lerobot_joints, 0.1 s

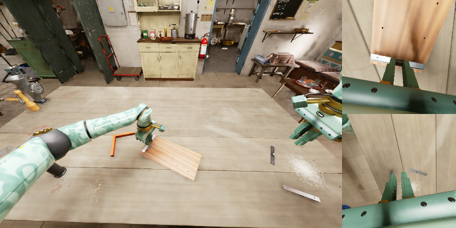R joints 97 82 -75 119 -129 127 -97, 388 -397 1031, 0 0 -100, 100 0 0, 12. L joints 72 27 -80 84 -145 102 90, 519 132 799, 0 0 -100, -91 42 0, 17. Torso joints 295. Base. Camera 166 2 1336, 73 2 -68, 2 -100 0
{"right_j1.pos": 97.1, "right_j2.pos": 82.0, "right_j3.pos": -75.2, "right_j4.pos": 119.4, "right_j5.pos": -128.8, "right_j6.pos": 126.9, "right_j7.pos": -97.3, "right_grip.pos": 11, "left_j1.pos": 71.8, "left_j2.pos": 26.6, "left_j3.pos": -80.1, "left_j4.pos": 83.9, "left_j5.pos": -145.4, "left_j6.pos": 102.3, "left_j7.pos": 89.8, "left_grip.pos": 15, "t1.pos": 295.3, "forward.pos": 0.0, "left.pos": 0.0, "turn_left.pos": 0.0}

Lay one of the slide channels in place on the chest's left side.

{"right_j1.pos": 97.1, "right_j2.pos": 82.1, "right_j3.pos": -75.2, "right_j4.pos": 119.4, "right_j5.pos": -128.8, "right_j6.pos": 126.8, "right_j7.pos": -97.3, "right_grip.pos": 11, "left_j1.pos": 70.9, "left_j2.pos": 26.2, "left_j3.pos": -80.1, "left_j4.pos": 82.9, "left_j5.pos": -145.7, "left_j6.pos": 101.2, "left_j7.pos": 89.9, "left_grip.pos": 0, "t1.pos": 295.3, "forward.pos": 0.2, "left.pos": -0.1, "turn_left.pos": 0.0}
